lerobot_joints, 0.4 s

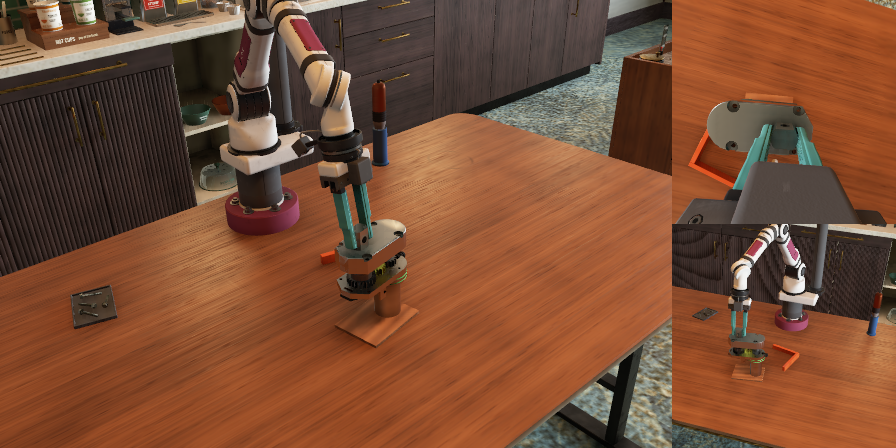R joints 14 32 83 -13 65 -44, 480 -99 194, 17 4 -98, 18 -98 0, 30. Camera 1208 -676 737, -70 52 -49, 61 79 -5
{"j1.pos": 13.6, "j2.pos": 32.2, "j3.pos": 83.3, "j4.pos": -12.8, "j5.pos": 64.7, "j6.pos": -44.3, "grip.pos": 37}

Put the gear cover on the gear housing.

{"j1.pos": 13.7, "j2.pos": 32.7, "j3.pos": 83.8, "j4.pos": -12.1, "j5.pos": 63.7, "j6.pos": -44.2, "grip.pos": 0}
